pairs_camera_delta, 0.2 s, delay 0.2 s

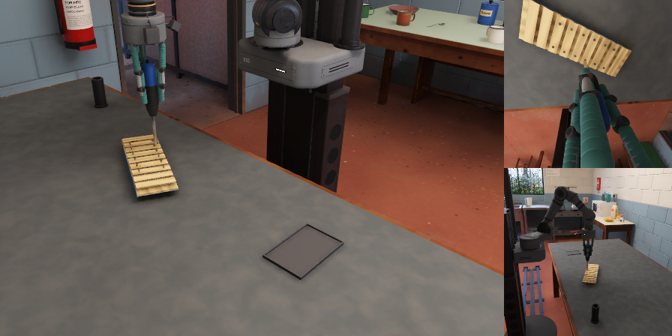R -254 -183 1176, -1 87 49, -100 -3 4, 34. Base. Camera 612, 1 -87 -49

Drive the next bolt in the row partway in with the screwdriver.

position x=+3 y=+17 z=-21 rotation rx=-0.4 ry=+2.4 rz=+1.5 grip=-14
